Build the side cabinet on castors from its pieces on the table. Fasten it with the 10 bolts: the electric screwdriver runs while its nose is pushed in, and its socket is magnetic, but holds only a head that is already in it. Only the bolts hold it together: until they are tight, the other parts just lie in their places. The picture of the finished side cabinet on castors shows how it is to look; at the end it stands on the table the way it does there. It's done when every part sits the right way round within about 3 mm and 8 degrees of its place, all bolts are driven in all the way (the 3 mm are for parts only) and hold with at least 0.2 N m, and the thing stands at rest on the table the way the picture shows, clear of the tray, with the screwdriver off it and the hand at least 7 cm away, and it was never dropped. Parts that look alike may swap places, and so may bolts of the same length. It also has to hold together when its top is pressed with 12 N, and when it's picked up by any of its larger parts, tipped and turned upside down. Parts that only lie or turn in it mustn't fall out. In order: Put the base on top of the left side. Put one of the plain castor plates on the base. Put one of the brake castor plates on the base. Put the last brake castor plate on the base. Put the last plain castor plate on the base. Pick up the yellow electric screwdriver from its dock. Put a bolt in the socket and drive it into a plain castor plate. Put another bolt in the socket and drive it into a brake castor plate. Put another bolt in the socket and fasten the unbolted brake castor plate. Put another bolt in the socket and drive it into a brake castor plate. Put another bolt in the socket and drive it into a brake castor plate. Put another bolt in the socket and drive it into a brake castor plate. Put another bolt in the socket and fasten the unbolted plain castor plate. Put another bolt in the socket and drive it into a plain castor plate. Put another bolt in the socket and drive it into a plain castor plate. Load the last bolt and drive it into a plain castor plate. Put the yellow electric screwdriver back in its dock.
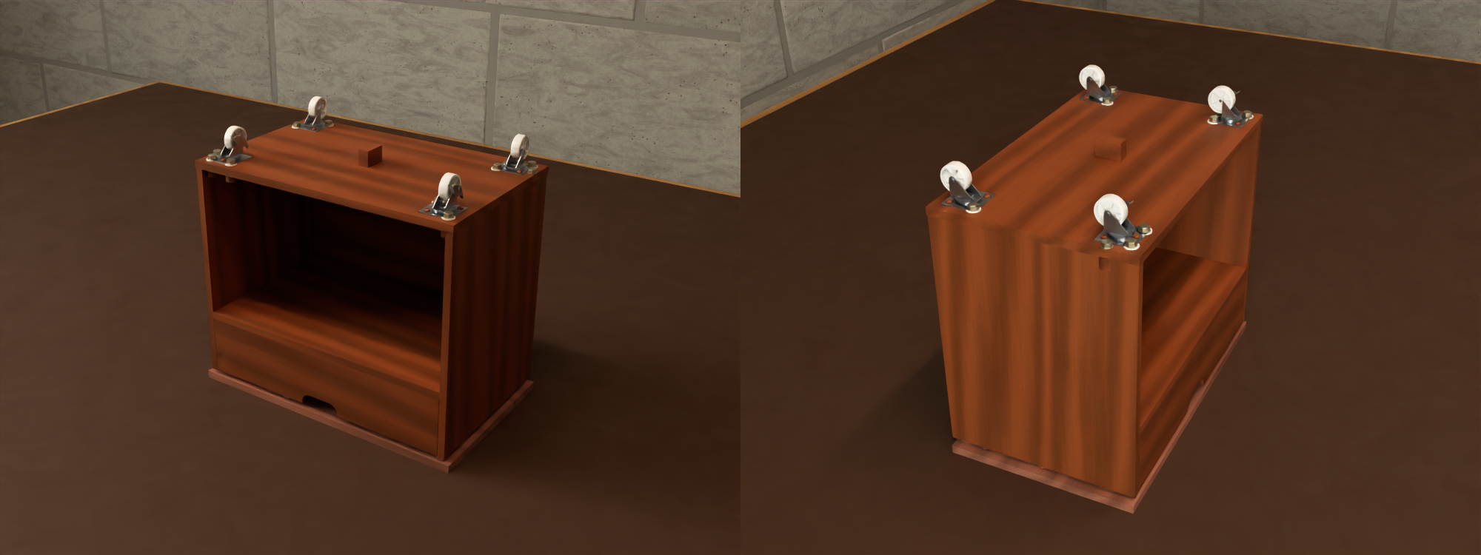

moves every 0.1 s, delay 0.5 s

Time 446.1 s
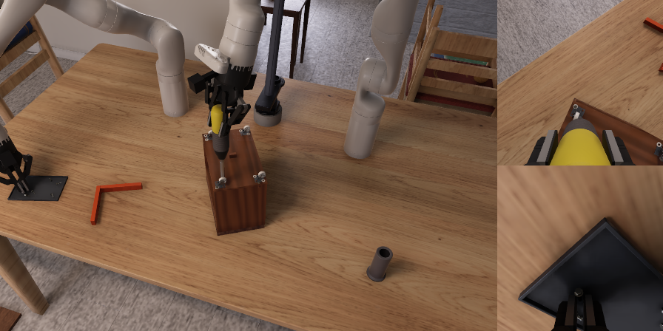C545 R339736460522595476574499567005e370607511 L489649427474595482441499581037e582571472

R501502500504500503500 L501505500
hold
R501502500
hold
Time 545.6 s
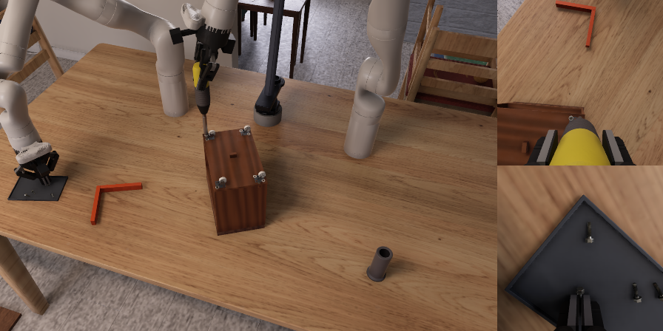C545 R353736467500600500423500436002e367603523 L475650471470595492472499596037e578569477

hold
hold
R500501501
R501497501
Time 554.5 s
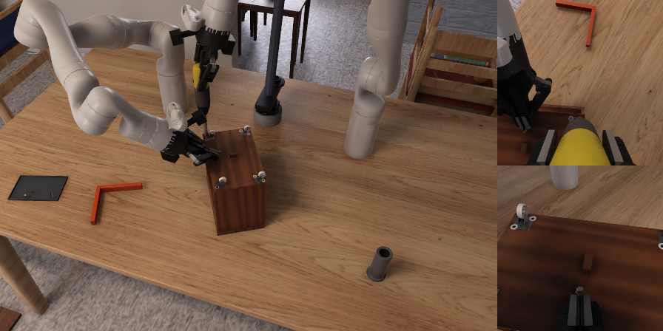C545 R484690447570566527536500407002e381620487 L475651471470595492472499596037e578570477

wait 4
L500503500
L500501500
L500497500
L501492500
L501486499
L502477498500498500500
R499501501 L506474495499492502500
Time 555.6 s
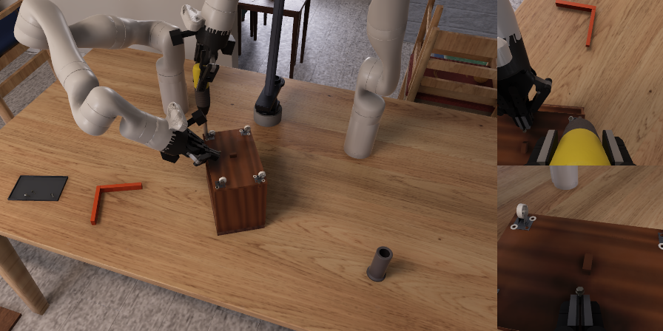C545 R484690447570566527536500407002e381620487 L475651471470595492472499596037e578570477

R498499501500500500500 L513473490498487506500
R498495501501500497500 L521474484498482510500
R498490499503500493500 L528480478499478512500
R495489498505500487500 L532488476499477512500
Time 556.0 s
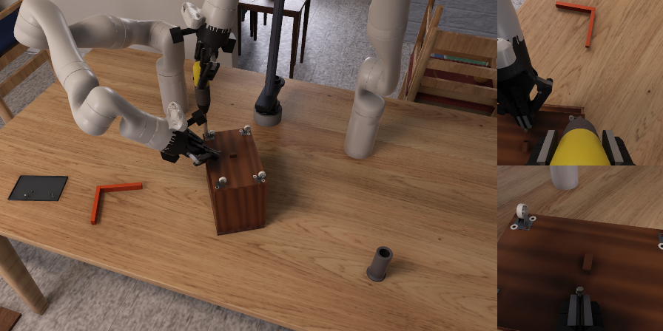C545 R484690447570566527536500407002e381620487 L475648471469595492472499596037e579569477

R493490497506500483500 L533496475499479512500
R494494498506500485500 L528503477500481512500
R496496499504500490500 L522506480500484511500
R498498499502500495500 L514507486500489507500
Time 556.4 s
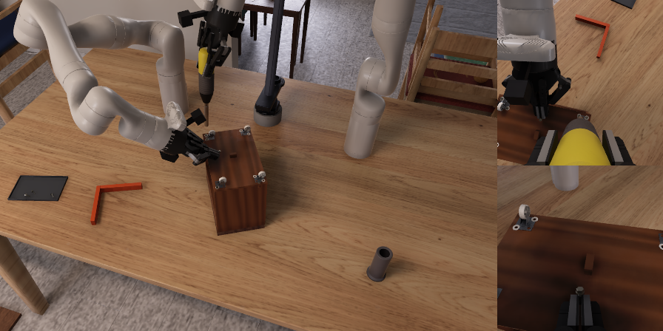C545 R483689448571565527536500407002e380621487 L481637467464592484456498590037e588566487

L508504492500493504500
L503501497
hold
L500499500
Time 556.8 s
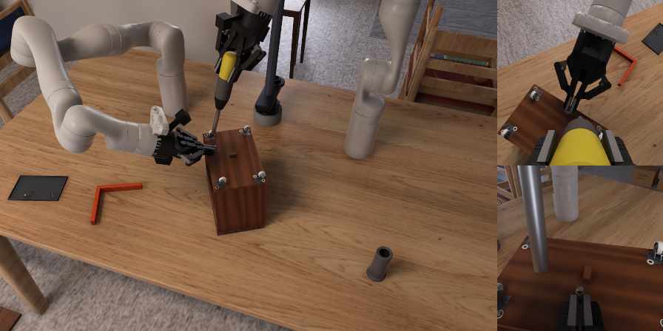C545 R481686447581549531536500407002e373634486 L493635457456585472433489574037e601564514

hold
hold
hold
hold
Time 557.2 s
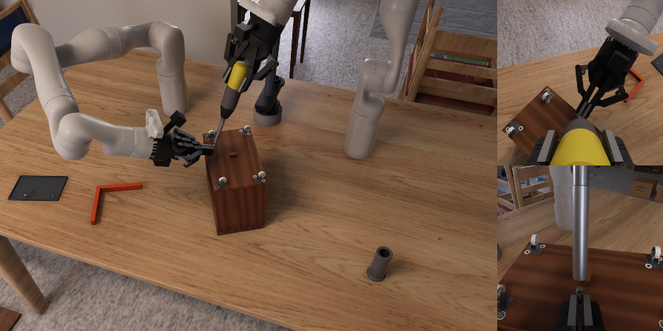C545 R480685446584543533536500407002e372637486 L498638452452581465424482562037e603565522

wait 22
R500499500
R501499500
R501498501
R502498501
R502498500
R501498500
R501497500
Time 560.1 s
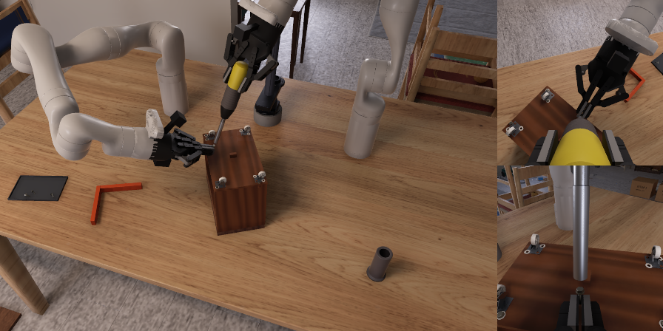C545 R480685446584543533536500407002e372637486 L498638452452581465424482563037e603565521

R501496500
R501496500
R501496501
R501496501 L500499501500500501500
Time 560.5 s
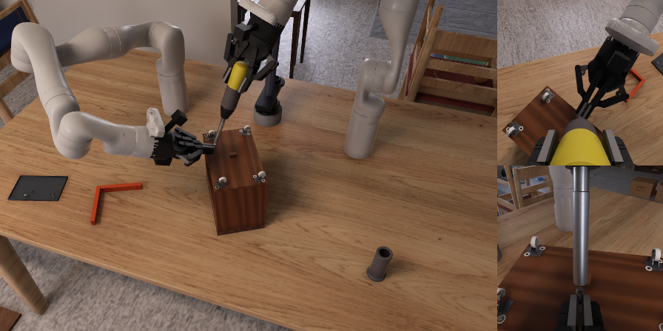C545 R481684447584543533536500407002e372636486 L498638452452581465424482563037e603565521

R501495500
R502494500
R503493500
R504493501
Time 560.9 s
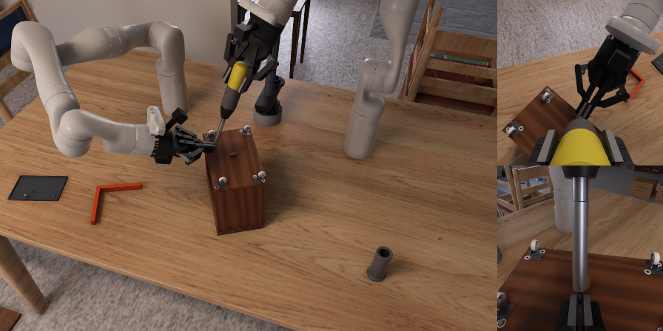C545 R481683447584543533536500407002e372635486 L498638452452581465424482563037e603565521

R503494501
R502496501
hold
hold
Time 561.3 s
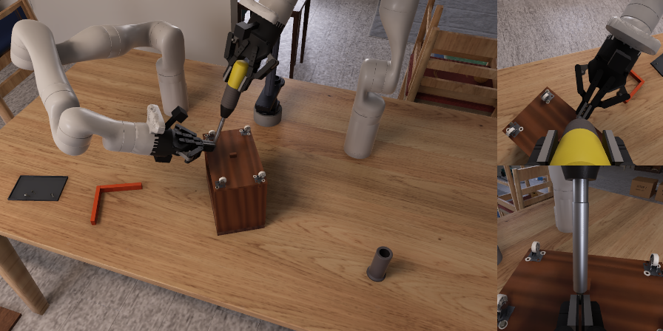C545 R481682447584543533536500407002e373634486 L498637452452580465424482563037e603565522

R501499501
R501500500
R501500500
R501500500
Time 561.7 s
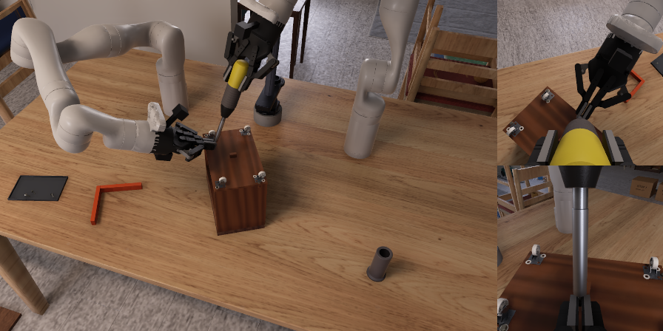C545 R482680447584544532536500407002e373633487 L498637452452580465424482563037e603565522

hold
hold
hold
hold
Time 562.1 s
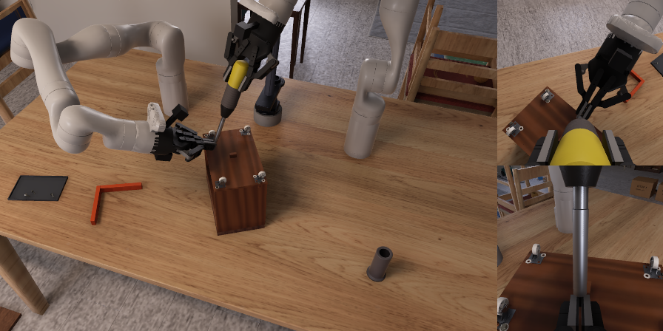C545 R482681447584544532536500407002e373634487 L498637452452580465424482563037e603565522

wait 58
R501499500500500499511
hold
L499500500
R499501500
hold
R496501498
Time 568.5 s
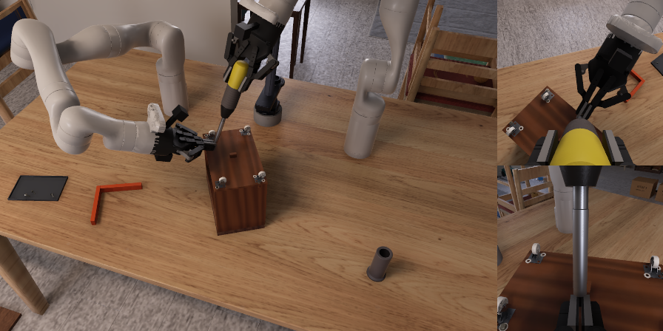C545 R482681447584543533536500407002e373634486 L498638452452580465424482563037e603565522

R492500496
R485499494501500501500
R479498493503501502500
R474497493507505505500 L501499503500501499500
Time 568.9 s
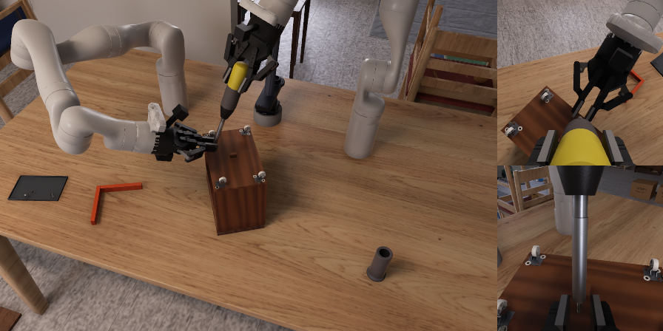C545 R482681447584543533536500407017e373634486 L498638452452580465424482563037e603565522

R471498494512508509500 L503499508500503496500
R471501496517511513500 L505498516501506492500
R471505499521514516500 L508498522502509489500
R471506501522516517500 L510500528503512486500
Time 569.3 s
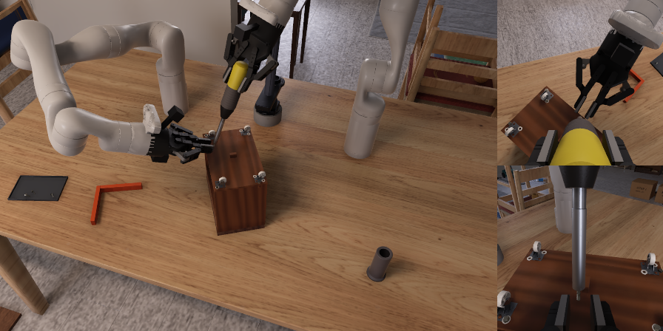C545 R478681445584543533536501407017e372635487 L498638452452580465424482563037e603565522

R471508501522516516500 L511503530503513485500
R470509502521517516500 L510507528503512486500
R470509503520518516500 L508510522503510488500
R471509504520518516500 L505511514503507493500
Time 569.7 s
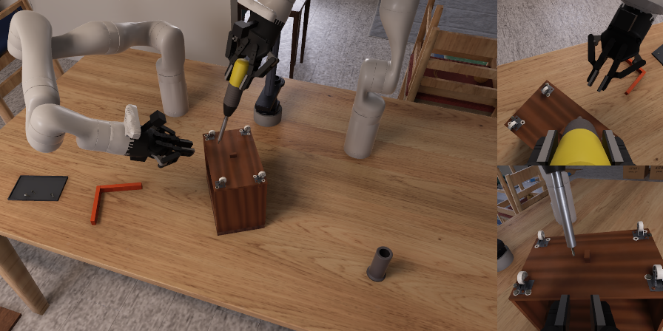C545 R466680443582548531524521405017e372629490 L499638456455584468426486566037e603565521

R472511504520519516494 L502511507502504497500
R471510504519520516500 L501509503
R471510504518520516500 L501505501
R471510504517521515500
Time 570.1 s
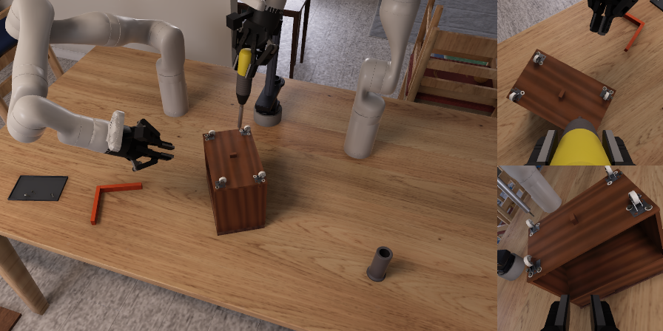C545 R454684443576558529492553415017e374619494 L503639468469593478438497578037e602564514

R472510503517522515500
R470512504516522515500
R471512504515522514500
R471512505515524514500
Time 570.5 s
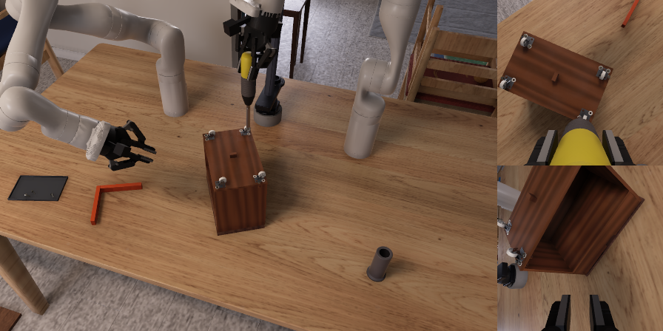C545 R442687444570566526460567438016e377610498 L504644472474595483443499582037e600564509

R472512505515524514500e507489505
R472512504514524514500
R472511505513525514500
R472511504512526514500
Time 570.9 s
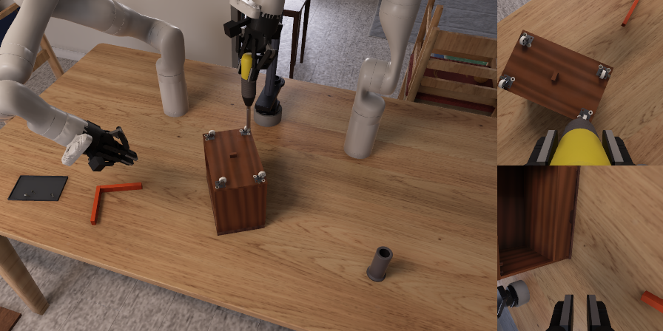C545 R428693446561576523427565479011e381604501 L505644472474595483443499582037e600564510

R472511504511526513500
R472511504510527513500
R473511505510527512500
R473512505509527512500
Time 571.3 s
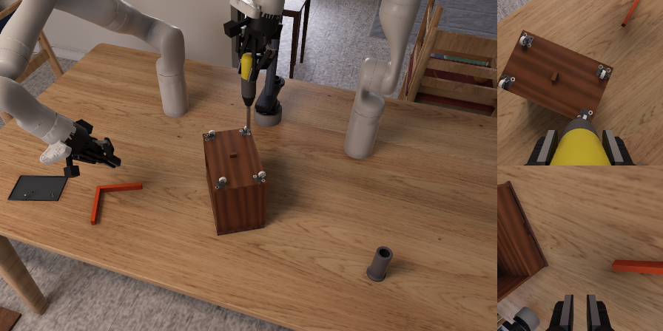C545 R415698448552583520415548522011e384600503 L505644472474595483443499582037e600564510

R472514505509528512500
R473514504508528512500
R473514504507528512500
R472513505506529511500
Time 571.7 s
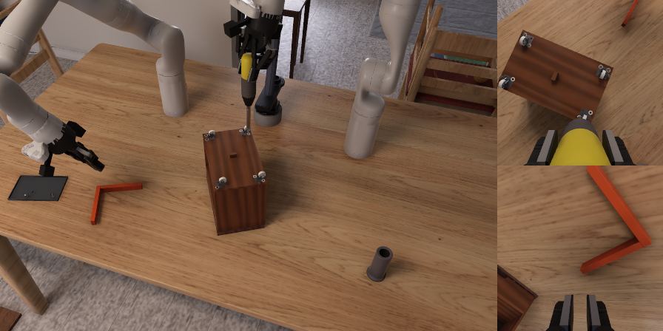C545 R403703450542589516425525561011e389596504 L505644472474595483443499582037e600564510

R472513505505529511500
R473513505504529510500e505497499
R473513505504529510500
R472514506503530510500
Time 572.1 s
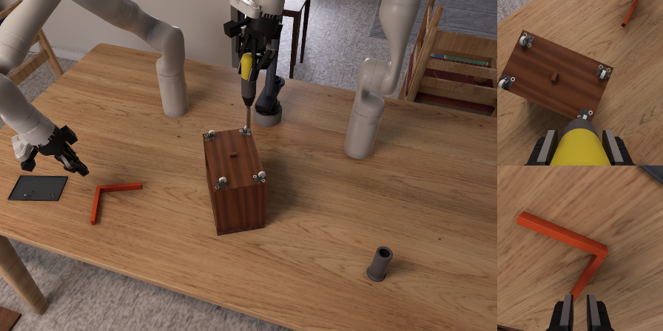C545 R393708451534593513450506587011e392593504 L505644472474595483443499582037e600564510

R476515504502530510500
R475516505501530509500
R477517505500529509500
R478518506500529508500
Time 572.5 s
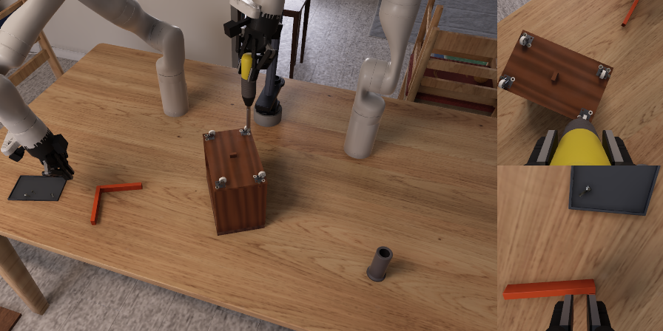C545 R380715453522597508498492600011e395592503 L505644472474595483443499582037e600564510

R483517503499525507500
R487514502499518506500
R493509500499511504500
R498504499
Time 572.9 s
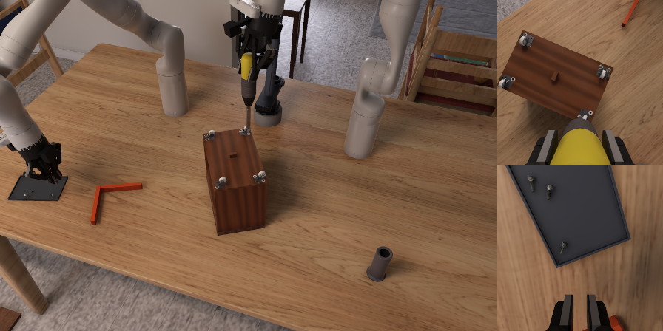C545 R368721455511599504543492590011e398593500 L505644472474595483443499582037e600564510

R499501500
R500500500500500500500
hold
hold
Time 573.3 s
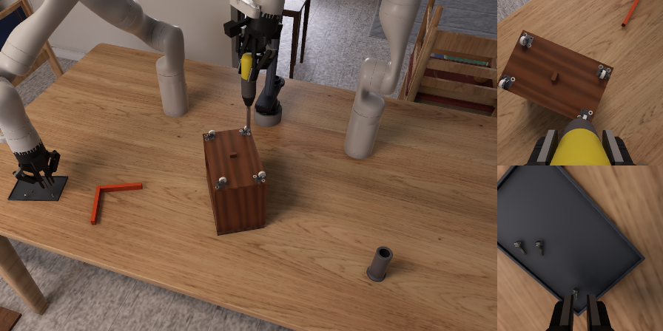C545 R360728457501600501573498568011e400595496 L505644472474595483443499582037e600564510

hold
hold
hold
hold
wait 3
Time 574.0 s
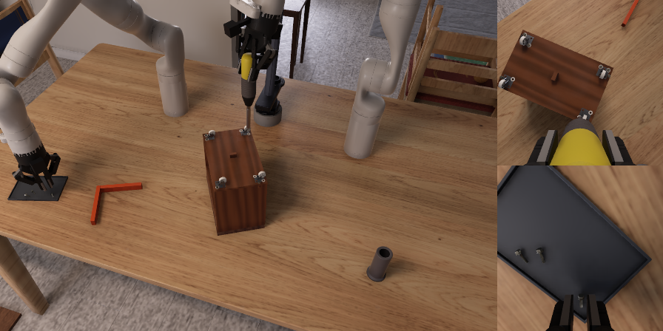C545 R359729457500600500576500565011e401595496 L505644472474595483443499582037e600564510

hold
hold
hold
hold
hold
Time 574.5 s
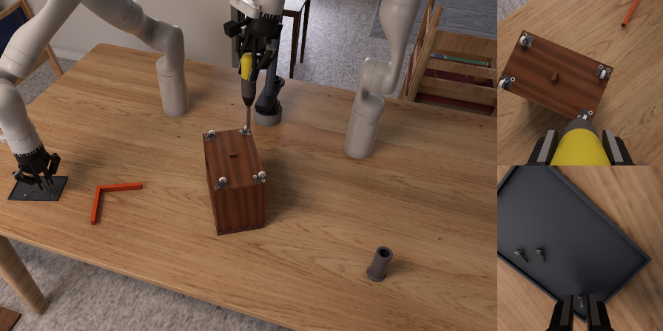C545 R359729457500600500576500565011e401595496 L505644472474595483443499582037e600564510

hold
hold
hold
hold
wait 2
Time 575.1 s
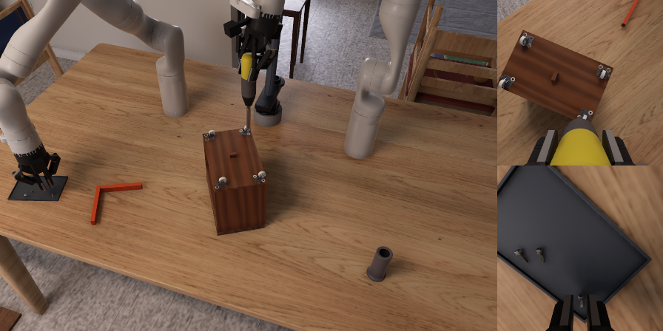C545 R359729457500600500576500565011e401595496 L505644472474595483443499582037e600564510

hold
hold
hold
hold
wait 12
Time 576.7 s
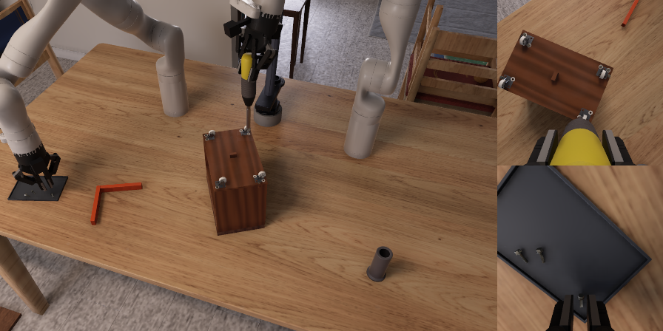C545 R359729457500600500576500565011e401595496 L505644472474595483443499582037e600564510

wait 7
R500502500
R500505500 L500499500
R501509501 L501501500
R501512500500499500500 L501503500
R500512500 L500504500
R500511500 L500504500
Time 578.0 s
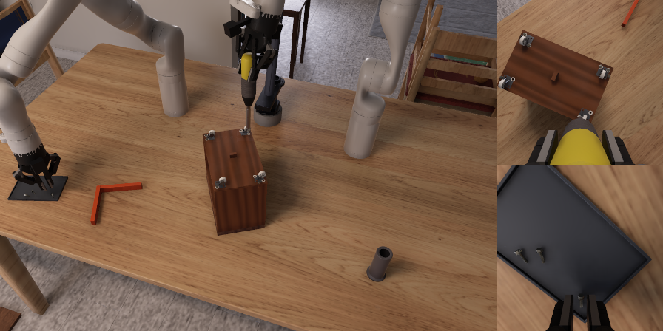C545 R359729457500600500576500565011e401595496 L505644472474595483443499582037e600564510

R500507500 L501504500500500499500
R501505501 L500503499
R500502501 L500502500
R500501500 L500501500
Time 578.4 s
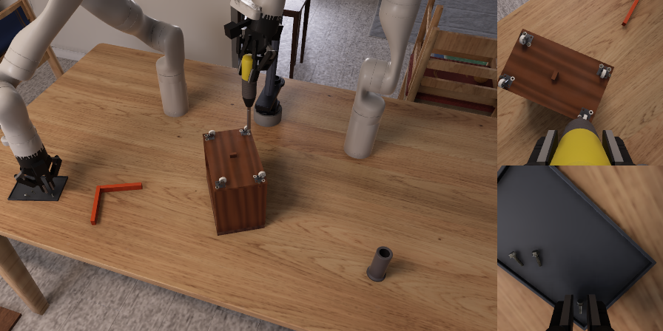C545 R359733457500600500576500565011e400597494 L505645472474595483443499582037e600564510

hold
hold
hold
R500501500500500500495
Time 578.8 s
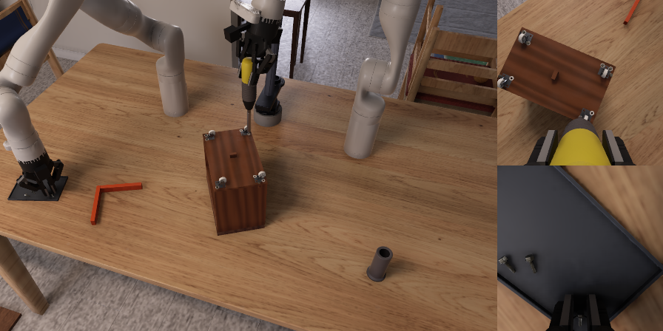C545 R359736457500600500576500565011e399598493 L505647472475595483443500582037e600564509

R500501500500500500495
R500501500500500500495
hold
hold
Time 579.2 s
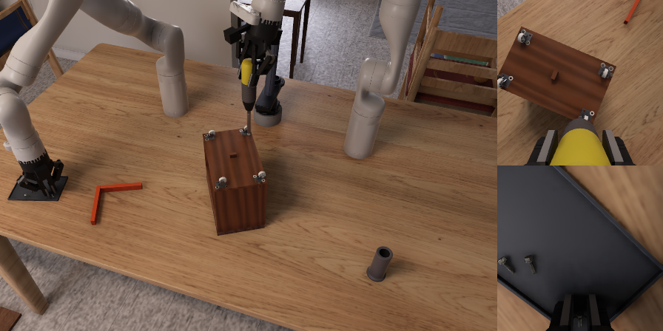C545 R359736457500600500576500565011e399598493 L505648472475595483443499582037e600564509

hold
hold
hold
hold
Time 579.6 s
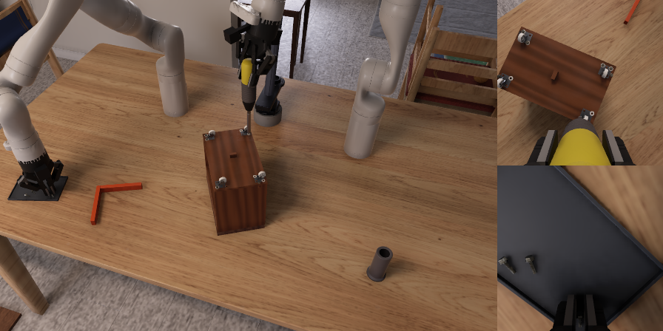C545 R359736457500600500576500565006e399598493 L505648472475595483443499582037e600564509

hold
hold
hold
hold
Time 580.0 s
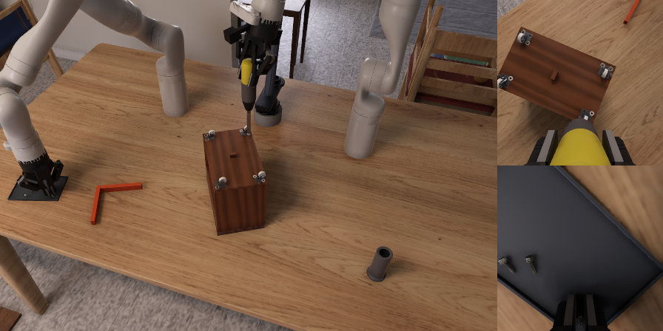C545 R359736457500600500576500565006e398598493 L505648472474595483443499582037e600564509

hold
L501499500
hold
hold
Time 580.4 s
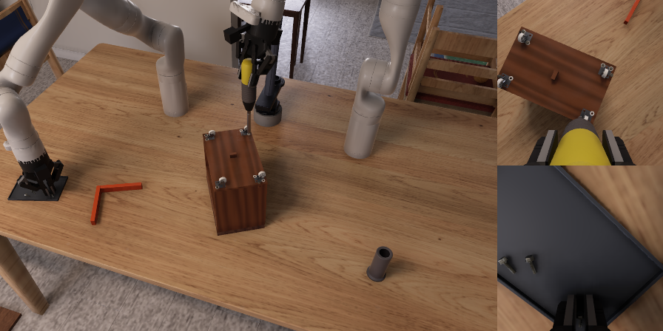C545 R359736457500600500576500565006e398598493 L505648472475595483443499582037e600564509

hold
hold
hold
hold
hold
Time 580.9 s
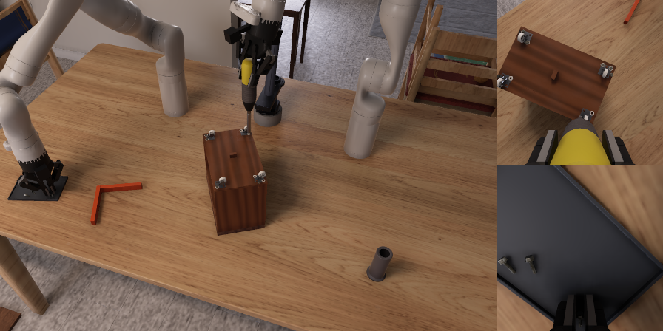C545 R359736457500600500576500565006e398598493 L505648472474595483443499582037e600564509

hold
hold
hold
hold
